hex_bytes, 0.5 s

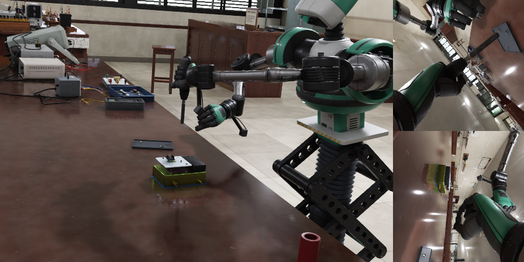R 26 443 1660, -87 45 -21, 7 -31 -95, 0, tips 18 40 106, 19 53 108, 7 44 70, -10 41 62, -21 40 56. L -73 266 1608, -87 9 48, -48 -13 -86, 0, tips 35 -64 103, 20 -40 66, 6 -38 66, -10 -34 61, -22 -33 58. Base. Camera 540, 2 26 97, 100 -8 0

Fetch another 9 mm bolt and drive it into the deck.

7E69A487D5DF6DE517FFB800800800800800800800800800800800800800800800800800800800800800FFF80080080080080080080080080080080080080C8007F5800800800
